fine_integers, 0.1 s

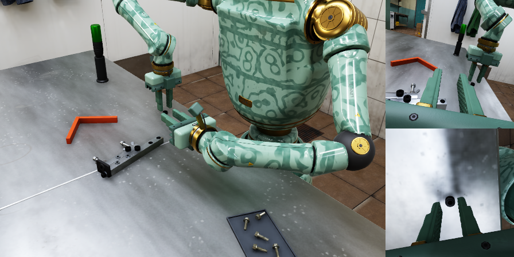R 342 -189 31, -1 0 -100, -100 0 1, 26. L 467 32 130, 0 -100 0, -100 0 0, 26. Base. Camera 951 760 613, -52 -68 -51, -79 61 0
34228,-18918,3123,22222,-22115,-36,2553,46657,3164,12977,12107,-12093,12053,2558,0,0,0

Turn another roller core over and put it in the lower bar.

34192,-18839,2089,22222,-22122,-32,2553,46659,3161,12985,12104,-12092,12055,2558,5,17,-1
